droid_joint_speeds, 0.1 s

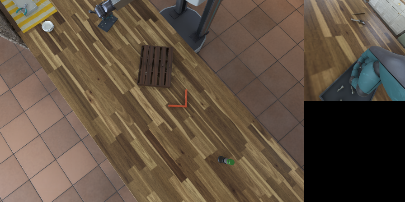R joints 13 74 188 -26 -87 138, 642 -231 10, 23 -3 -97, -79 -59 -17, 0, tips 17 43 103, 20 54 102, 7 33 76, -8 29 69, -17 31 61. Torso joints 663. Base. Camera 926 781 1434, -11 -17 -98, -79 61 -2

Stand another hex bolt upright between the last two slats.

[-0.06, 0.00, -0.012, -0.01, 0.01, -0.03, 1.00, 0.000, 0.000, 0.000, 0.000, 0.000, 0.000, 0.000, 0.000, 0.000, 0.000, 0.000, 0.000, 0.000, 0.000, 0.000, 0.000, 0.000, 0.000, 0.00]
